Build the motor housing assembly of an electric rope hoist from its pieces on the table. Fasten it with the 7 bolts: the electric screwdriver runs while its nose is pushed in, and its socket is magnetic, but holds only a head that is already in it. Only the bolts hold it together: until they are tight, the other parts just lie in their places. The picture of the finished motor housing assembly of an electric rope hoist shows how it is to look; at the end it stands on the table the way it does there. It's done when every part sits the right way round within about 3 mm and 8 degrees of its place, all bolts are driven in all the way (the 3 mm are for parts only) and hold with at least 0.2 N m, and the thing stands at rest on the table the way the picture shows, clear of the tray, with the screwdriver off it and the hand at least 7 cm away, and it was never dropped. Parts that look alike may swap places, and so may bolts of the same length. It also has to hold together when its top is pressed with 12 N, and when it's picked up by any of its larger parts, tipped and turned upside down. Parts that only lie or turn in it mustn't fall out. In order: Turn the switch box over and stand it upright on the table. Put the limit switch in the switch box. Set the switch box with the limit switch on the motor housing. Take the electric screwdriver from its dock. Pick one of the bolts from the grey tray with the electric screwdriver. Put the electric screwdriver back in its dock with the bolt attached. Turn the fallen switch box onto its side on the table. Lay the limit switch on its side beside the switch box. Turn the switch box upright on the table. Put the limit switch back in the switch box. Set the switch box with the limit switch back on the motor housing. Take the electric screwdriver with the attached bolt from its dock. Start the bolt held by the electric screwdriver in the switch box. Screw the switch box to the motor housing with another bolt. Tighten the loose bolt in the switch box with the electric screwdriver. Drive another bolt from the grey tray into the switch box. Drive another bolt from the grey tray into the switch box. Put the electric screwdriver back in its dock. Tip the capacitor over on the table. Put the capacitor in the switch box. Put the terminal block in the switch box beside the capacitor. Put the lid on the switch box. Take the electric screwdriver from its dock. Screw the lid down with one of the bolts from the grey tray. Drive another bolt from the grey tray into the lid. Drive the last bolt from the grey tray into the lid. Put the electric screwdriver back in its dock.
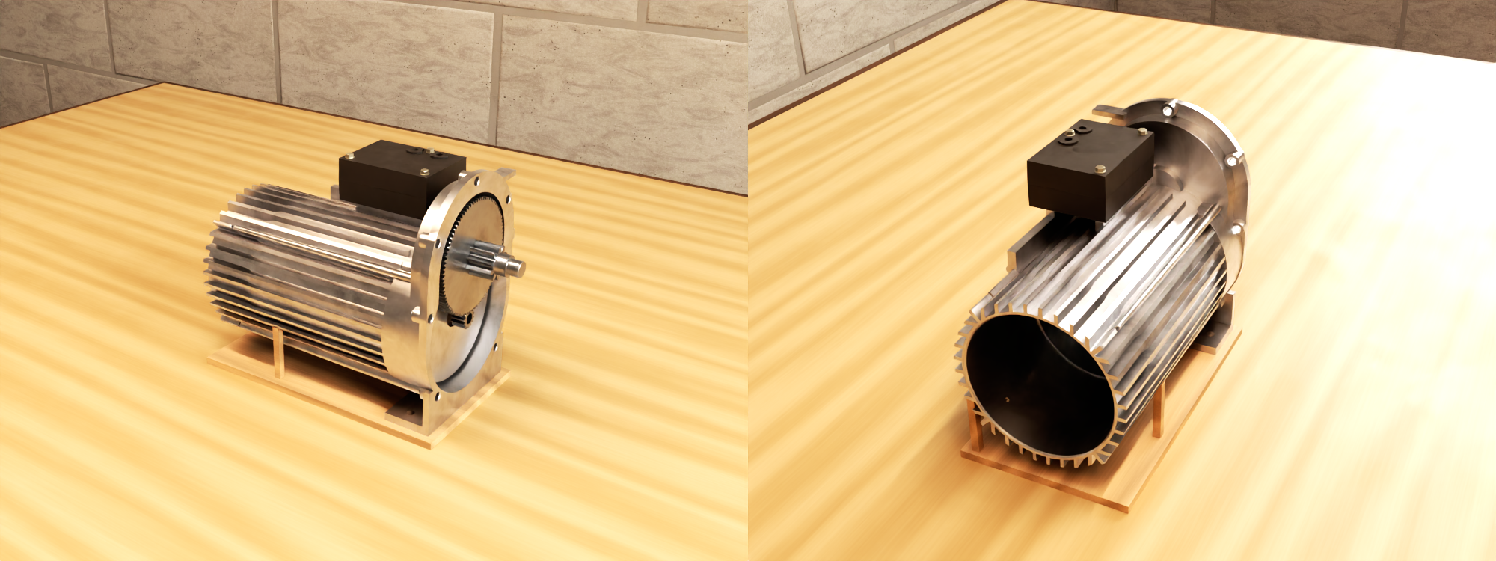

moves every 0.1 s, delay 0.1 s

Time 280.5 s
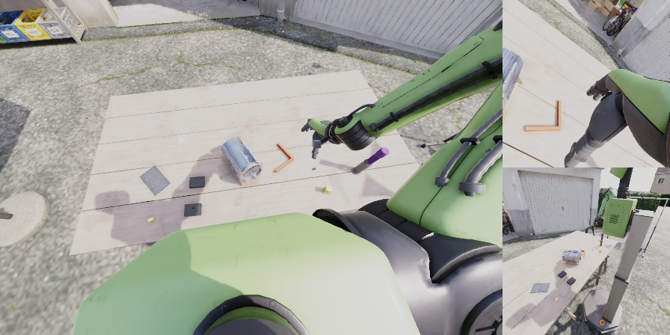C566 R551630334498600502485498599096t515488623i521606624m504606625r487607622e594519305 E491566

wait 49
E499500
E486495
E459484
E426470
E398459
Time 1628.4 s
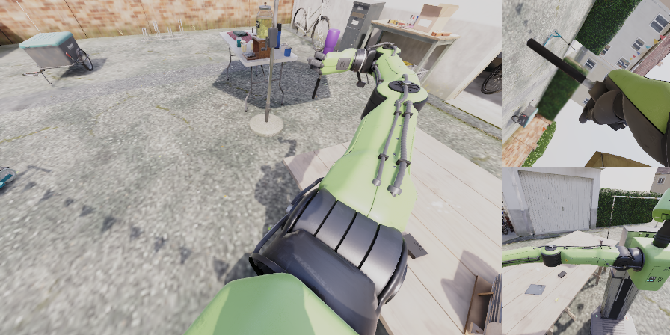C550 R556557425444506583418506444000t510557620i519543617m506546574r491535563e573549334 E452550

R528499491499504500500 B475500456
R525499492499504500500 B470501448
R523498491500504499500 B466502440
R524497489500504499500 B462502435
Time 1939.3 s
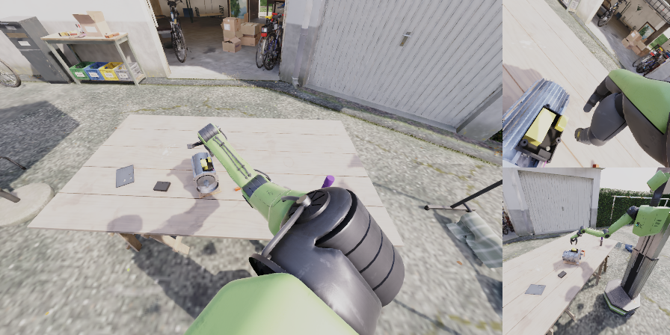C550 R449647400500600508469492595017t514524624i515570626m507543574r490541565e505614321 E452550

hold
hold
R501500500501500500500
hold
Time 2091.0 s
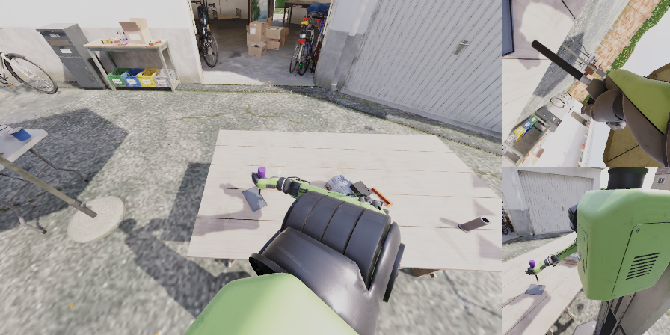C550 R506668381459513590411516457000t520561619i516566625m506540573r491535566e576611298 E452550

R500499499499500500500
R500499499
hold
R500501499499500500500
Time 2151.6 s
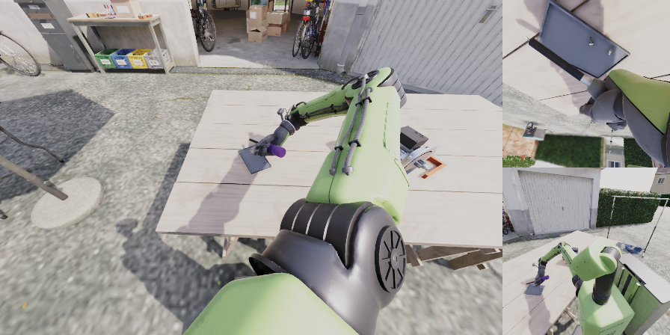C550 R500608368409489461501595469000t522560620i515563625m506539572r491534564e566546338 E452550

R506478533494514494500
R506476532494514495500
R509476531493514496500
R511475529493514496500
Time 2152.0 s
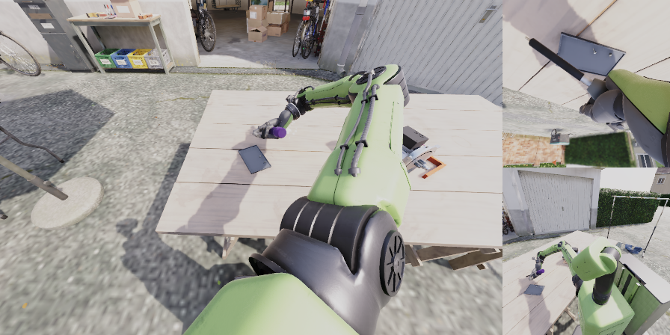C550 R504599384402494481502592460000t522560620i515563624m506539572r491534564e567544338 E452550

R512475528493514497500
R513474527492515497500
R514474525492515498500
R515474523492514499500
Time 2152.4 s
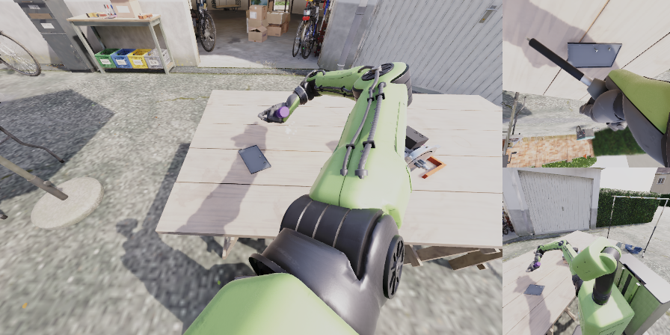C550 R510588397400497504496586450000t522560620i515563624m506539572r491534564e568543337 E452550

R517473521491514499500
R518473520491514500500
R518473518491514501500
R519474516491514501500
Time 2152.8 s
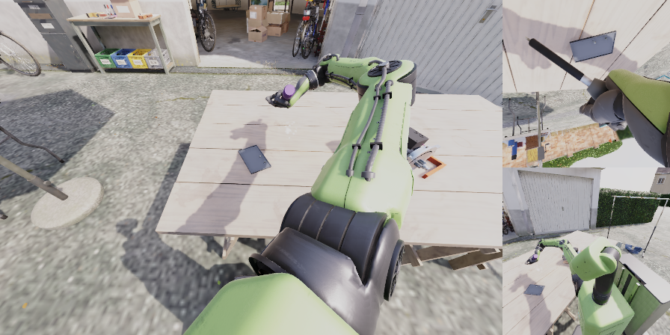C550 R518577407403500525484579441000t522560620i515563624m506539572r491534564e569542337 E452550

R520474515491513502500
R521474513490513503500
R522475511490513503500
R522476509490513504500
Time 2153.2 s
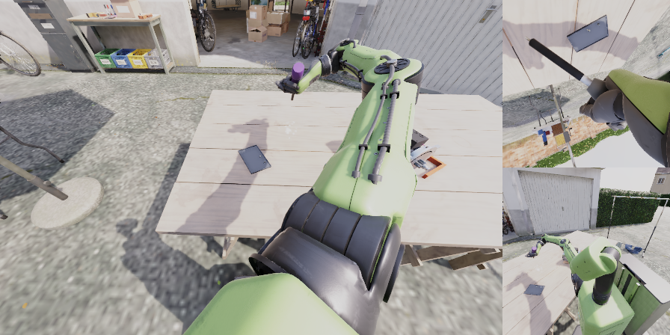C550 R527566414410501544469569435000t522560620i515563624m506539572r491534564e570541336 E452550

R522476508490512504500
R522477506490512505500
R522478505489512506500
R522479503489511506500
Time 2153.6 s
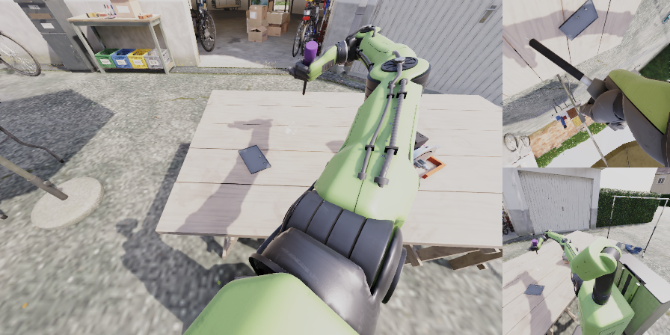C550 R538556418420503560452555432000t522560620i515563624m506539572r491534564e571540335 E452550

R523479502489511506500
R524479501489511507500
R523480499490510507500
R523481498490509508500
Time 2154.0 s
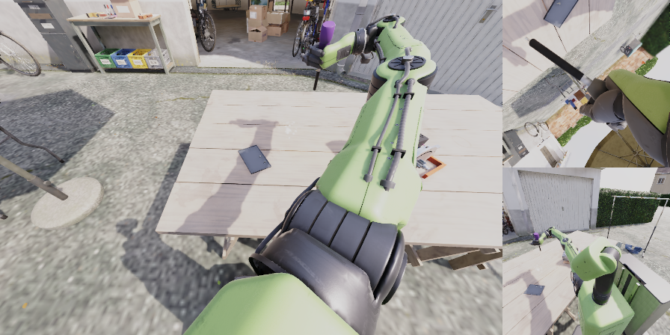C550 R549548419430506572435538434000t522560620i515563624m506539572r491534564e572539334 E452550

R522482497489509508500
R521484496489509508500
R518487496491507507500
R514490496493505506500
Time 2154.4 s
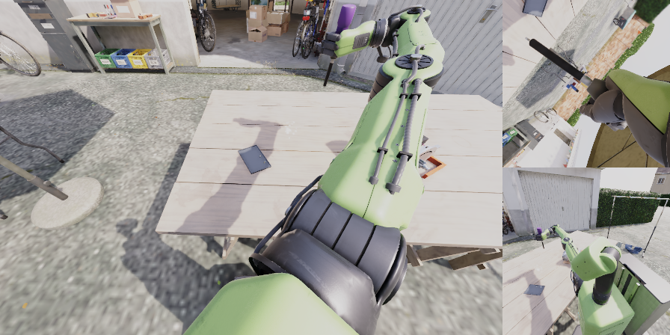C550 R559541418439510579423519439000t522560620i515563624m506539572r491534564e572538333 E452550

R508495497496503503500
hold
hold
R499499499499500500500
hold
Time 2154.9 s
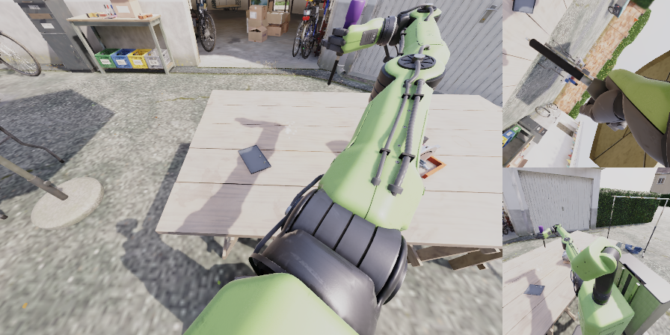C550 R562539418442511581421513441000t522560620i515563624m506539572r491534564e573538333 E452550

hold
hold
R500498499 B500500497
R507498497500501500500 B500500487
R519499493500503500500 B500500472
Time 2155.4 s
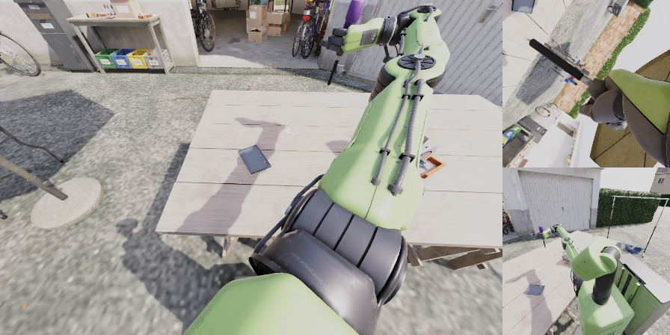C550 R562539417442512581420513441000t522560620i515563624m506539572r491534564e573538333 E452550

R531499487499505500500 B500500458
R536499484499506500500 B500500447
R529499487500506500500 B500500438
R514500496500504501500 B500500432
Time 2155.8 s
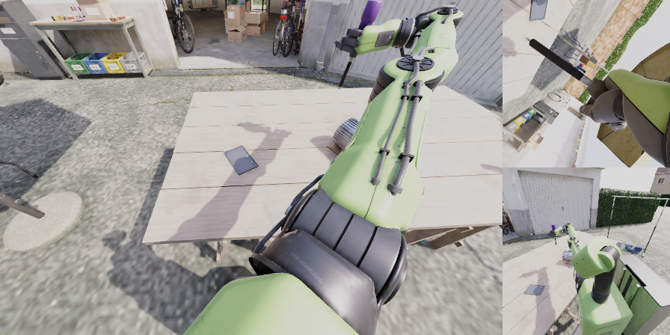C550 R574540413448511585416512447000t522560620i515563624m506539572r491534564e573539333 E452550

R504500502500503501500 B500500429
R501500502500502501500 B500500429
R500499500 B500500431
B500500437
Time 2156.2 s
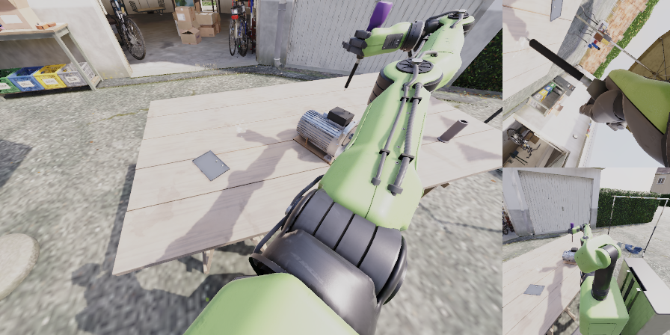C550 R578540413452509587414511451000t522560620i515563624m506539572r491534564e573540333 E452550

R497498498499499498500 B500500445
R495497496499498498500 B500500456
R492497496499497497500 B500500468
R479498505499495498500 B500500483
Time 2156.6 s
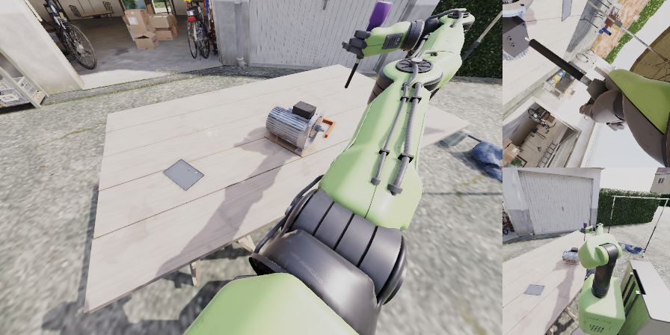C550 R578540412451510586414512450000t522560620i515563624m506539572r491534564e573540333 E452550

R465498513499494499500
R463498514499494500500
R473498508499496500500
R487498503500498500500
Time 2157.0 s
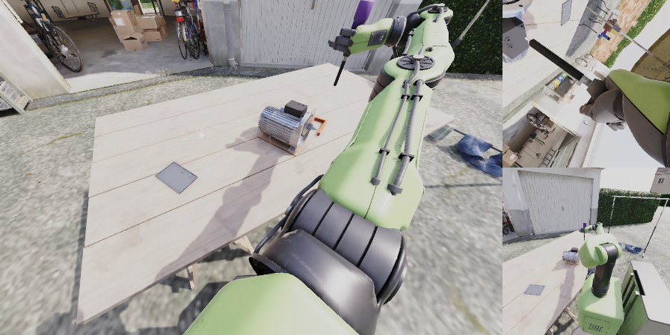C550 R566539416444512582419512442000t522560620i515563624m506539572r491534564e573538333 E452550

R495499500
hold
hold
hold
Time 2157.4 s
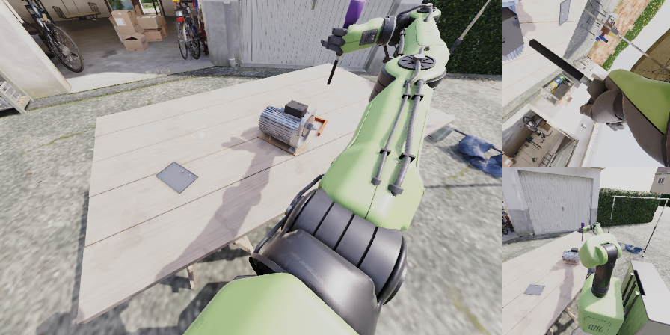C550 R562539418442511581420512441000t522560620i515563624m506539572r491534564e573538333 E452550

hold
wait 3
R500499499
R501499498
hold
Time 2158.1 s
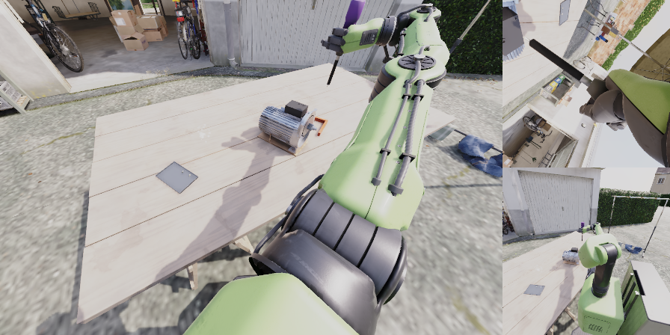C550 R562539418442511581420512441000t522560620i515563624m506539572r491534564e573538333 E452550

hold
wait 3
R499501499
R499508499e500509500
R499517499e500518500
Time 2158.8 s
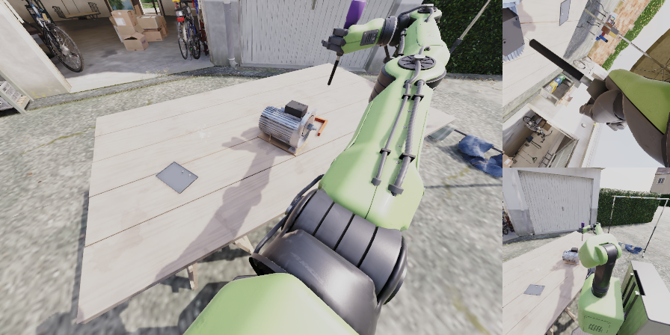C550 R562540417442511581420512441000t522560620i515563624m506539572r491534564e573538333 E452550

R500523499e500524500
R500524499e500526500
R499524498e500526500
R499521498e500524500
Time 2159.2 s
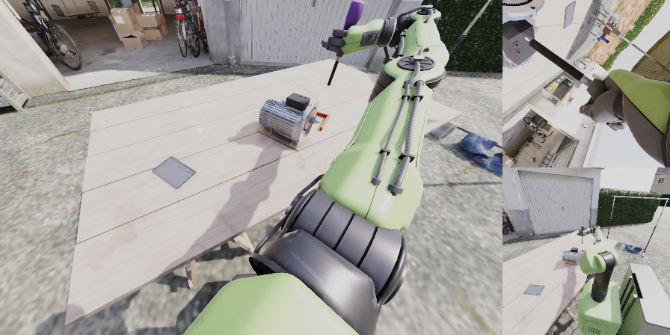C550 R563540418442511581420512441000t522560620i515563624m506539572r491534564e573539333 E452550

R499516499e500519500
R499507499
hold
hold
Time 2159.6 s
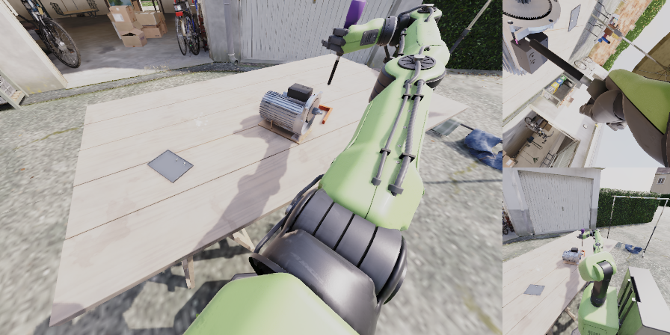C550 R562539417442511581420512441000t522560620i515563624m506539572r491534564e573538333 E452550

hold
hold
hold
hold
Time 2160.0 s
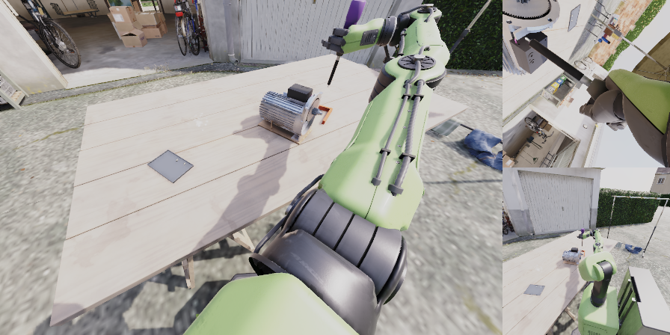C550 R562540418442511581420512441000t522560620i515563624m506539572r491534564e573538333 E452550

hold
hold
hold
hold
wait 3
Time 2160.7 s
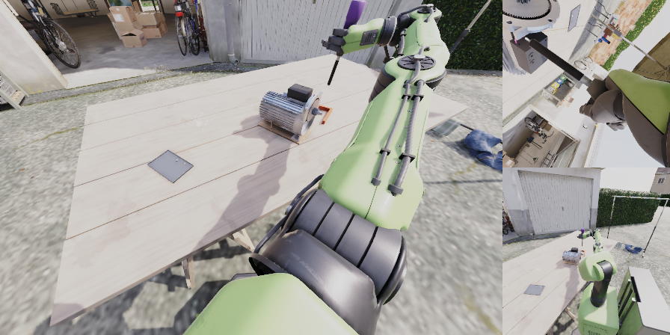C550 R562540418442511581420512441000t522560620i515563624m506539572r491534564e573538333 E452550

hold
hold
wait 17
R499495498
R499489498e500490500
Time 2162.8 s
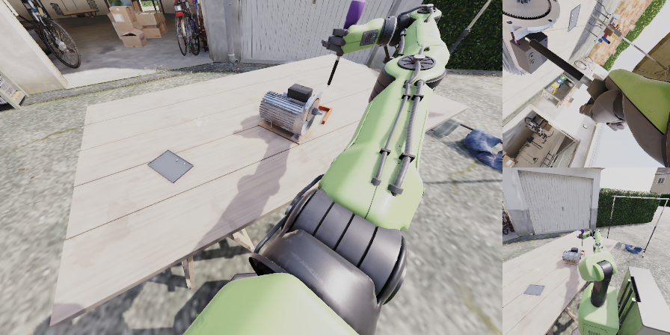C550 R562540418442511581420512441000t522560620i515563624m506539572r491534564e573538333 E452550

R500486499
R500490499e500490500
hold
hold
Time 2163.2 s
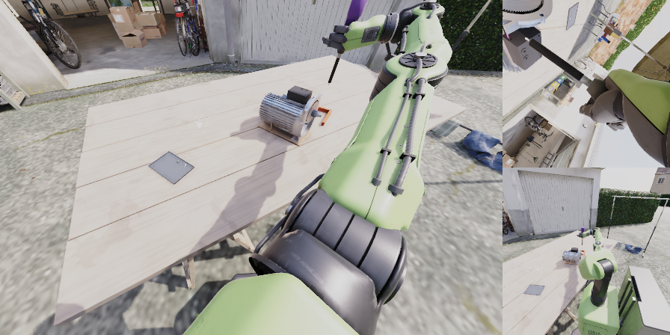C550 R563538417442511581420512441000t522560620i515563624m506539572r491534564e573538333 E452550

hold
hold
hold
hold
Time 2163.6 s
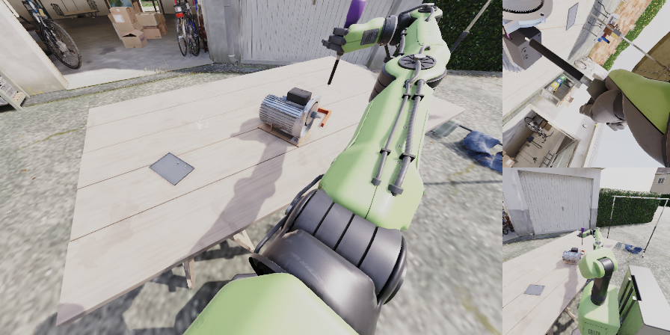C550 R563539417442511581420512441000t522560620i515563624m506539572r491534564e573538333 E452550

R498499499
R490499497499496499500
R479499495500492498500
R472499495500490498500
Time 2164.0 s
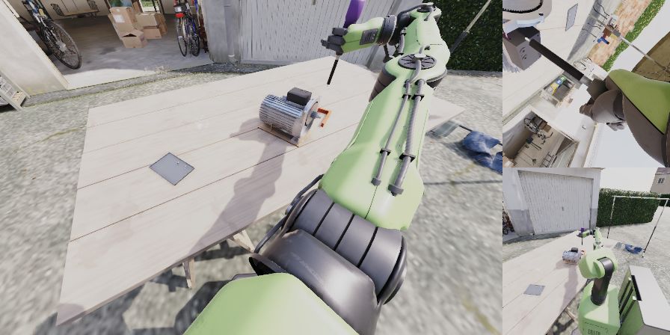C550 R561539417440512579422512439000t522560620i515563624m506539572r491534564e573538333 E452550

R471500495499490499500
R472500494499491499500e500498500
R474500494500492500500
R482505495499494500500
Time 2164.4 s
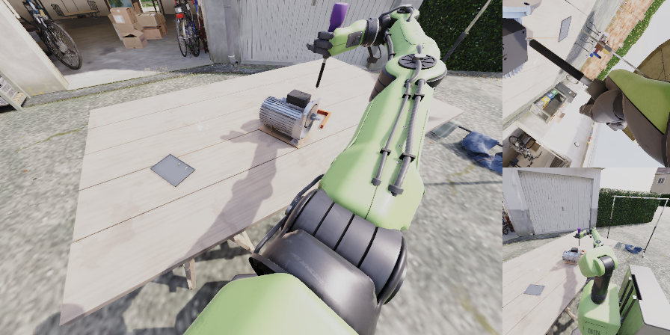C550 R548541415430513570431514429000t522560620i515563624m506539572r491534564e573537333 E452550

R491509496499496500500
R495514497500497500500
R496514498500497500500
R498508498
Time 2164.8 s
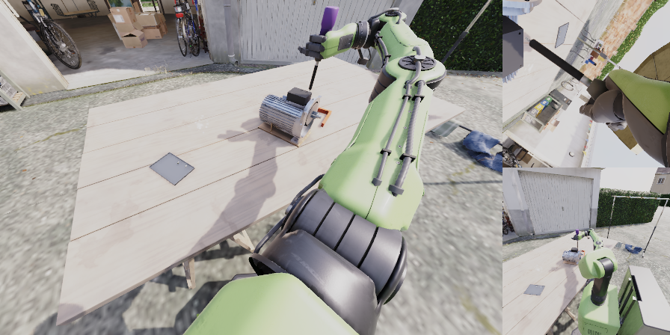C550 R543544414425512565436513424000t522560620i515563624m506539572r491534564e573539333 E452550

R499502498499499499500
hold
hold
R500499500
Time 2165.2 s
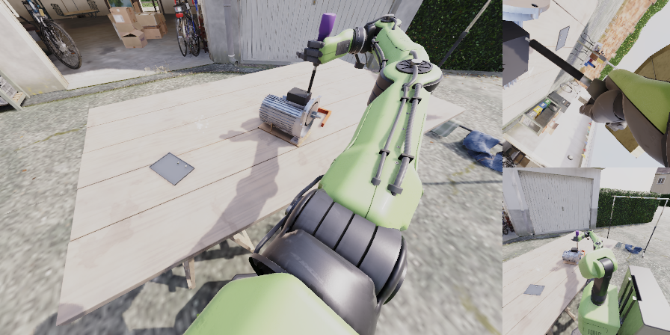C550 R542546413424512564437513423000t522560620i515563624m506539572r491534564e573540333 E452550

hold
hold
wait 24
R499499499
R497498499
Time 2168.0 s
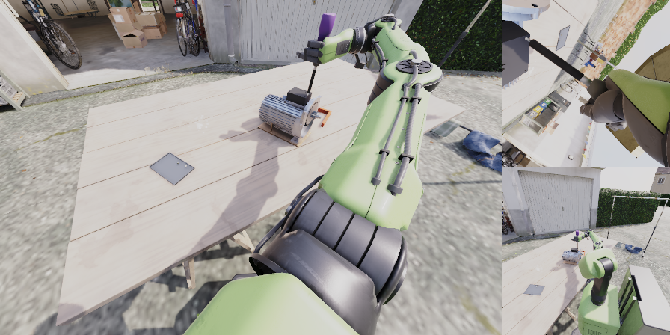C550 R542546413424512564437513423000t522560620i515563624m506539572r491534564e573540333 E452550

R495498498500499499500
R494499498500498499500
R494500498
R497499498499499500500
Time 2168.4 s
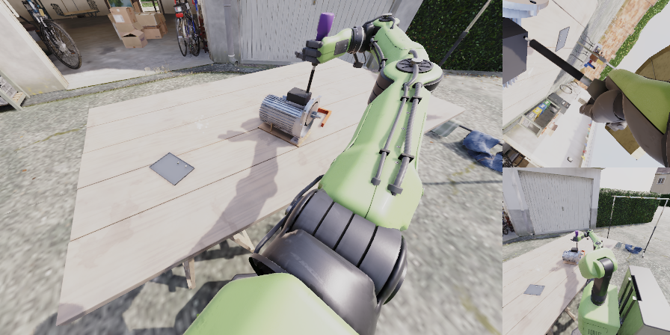C550 R540546413423513563439514422000t522560620i515563624m506539572r491534564e573540333 E452550

R499499499
hold
hold
hold
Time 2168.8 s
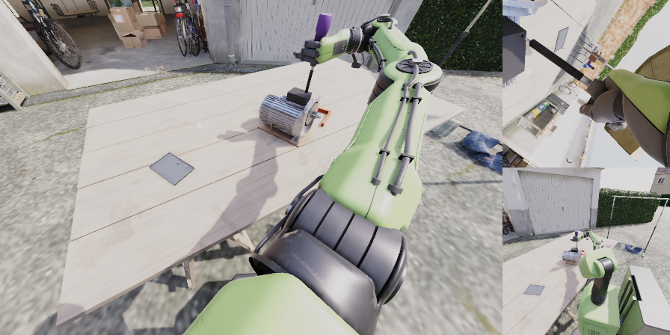C550 R539546413423513562439513422000t522560620i515563624m506539572r491534564e573540333 E452550

hold
hold
hold
hold
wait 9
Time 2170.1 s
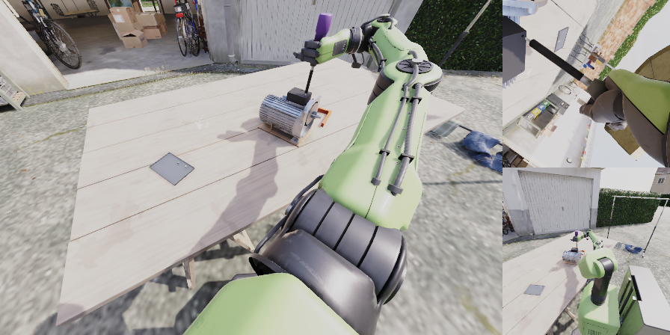C550 R539546413423513562439513422000t522560620i515563624m506539572r491534564e573540333 E452550

hold
hold
hold
hold
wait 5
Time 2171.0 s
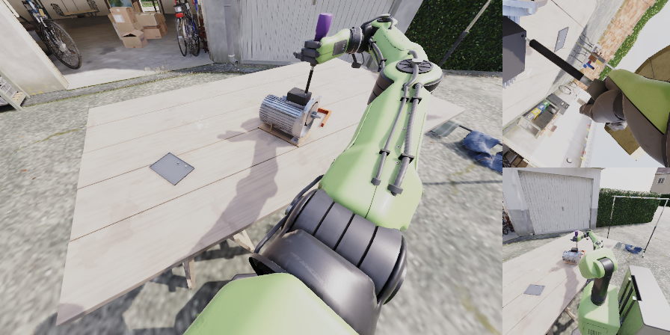C550 R539546413423513562439513422000t522560620i515563624m506539572r491534564e573540333 E452550

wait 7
R500499499
R500500499
R500501499
R499501499
hold
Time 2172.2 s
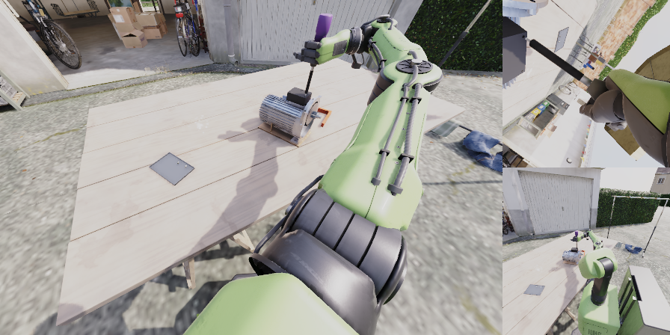C550 R540547413423513562439513422000t522560620i515563624m506539572r491534564e573540333 E452550

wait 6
R500499499
R500500499
R499502499
R499503499
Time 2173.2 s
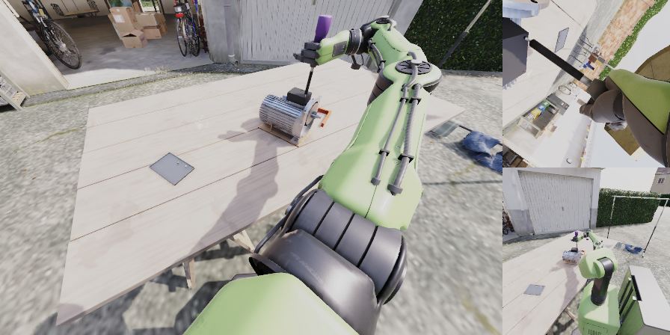C550 R539547413423513562439513422000t522560620i515563624m506539572r491534564e573540333 E452550

R499502499
hold
hold
R500499499500500499500
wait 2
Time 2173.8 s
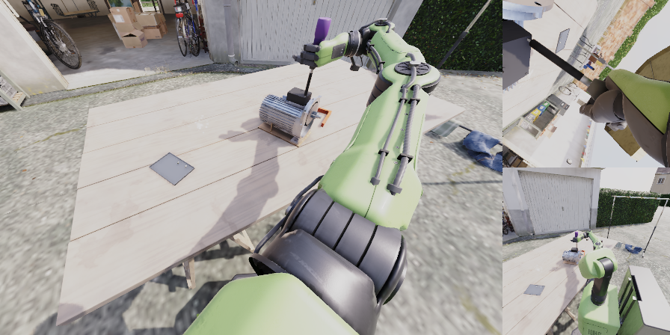C550 R539548413423513562439514422000t522560619i515563624m506539572r491534564e573541333 E452550

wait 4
R499500499
R499502499
R499503499
hold
hold
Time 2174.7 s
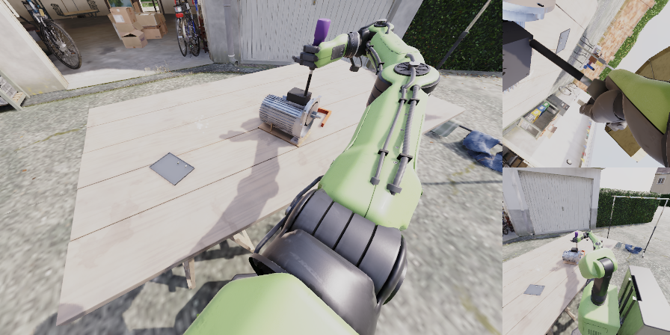C550 R539549413422513562440514421000t522560620i515563624m506539572r491534564e573541333 E452550

R500501500
R500501500
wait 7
R500502501
R500504501
R499506501
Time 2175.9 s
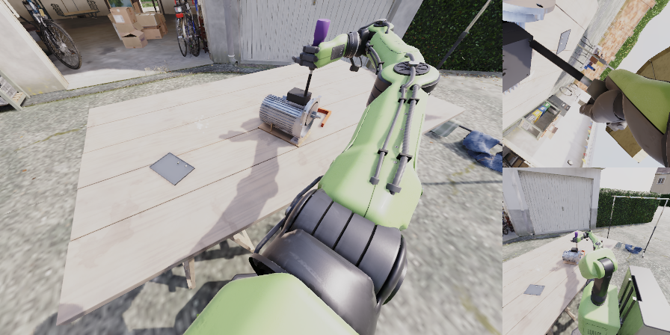C550 R539549413423514562440514422000t522560620i515563624m506539572r491534564e573541334 E452550

R499507502
hold
hold
hold
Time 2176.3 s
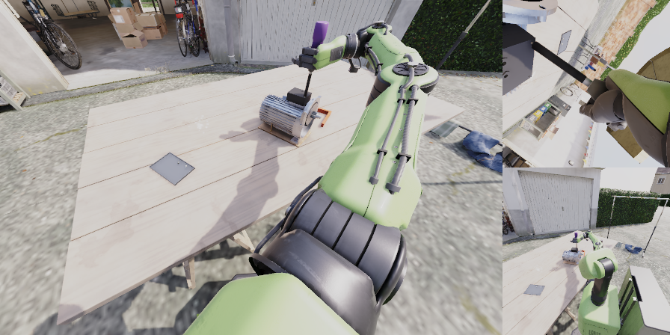C550 R539550413423514562440514422000t522560620i515563624m506539572r491534564e573541334 E452550

hold
hold
R501503501
R501501501
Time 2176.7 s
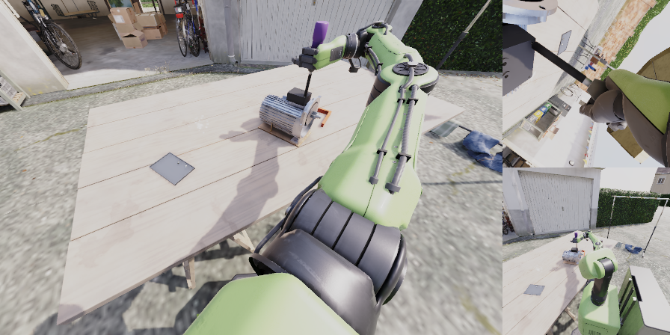C550 R539550413423515562440514422000t522560620i515563624m506539572r491534564e573541334 E452550

R501498501
R501498501
R501499500
hold
